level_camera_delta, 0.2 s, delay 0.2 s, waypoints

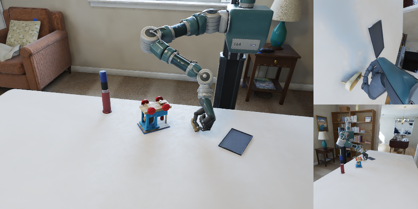R 183 639 871, -60 74 -32, 73 33 -60, 0, tips 18 41 106, 19 53 108, 7 45 63, -10 43 56, -22 41 51. Base. Camera 662, 1 51 86, 100 -1 0

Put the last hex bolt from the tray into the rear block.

R500500500500500499500t501503499i501495497m500500500r499499501l500500500 B500499500
